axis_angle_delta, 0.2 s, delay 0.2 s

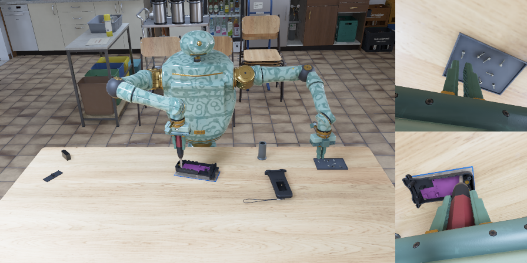R 434 -76 166, -3 1 -100, -18 -98 0, 30. L 338 608 47, 0 0 -100, -17 99 0, 9. Base. Camera 1936 128 1078, -87 -7 -48, -6 100 -4

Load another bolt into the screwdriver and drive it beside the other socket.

right position: 0.0 0.0 0.7; rotation: -0.24 0.05 0.97 2.0; gripper: 0.0
left position: -0.4 0.0 -2.7; rotation: -0.01 0.02 -1.00 1.8; gripper: 1.0
base: 0.0 0.0 0.0
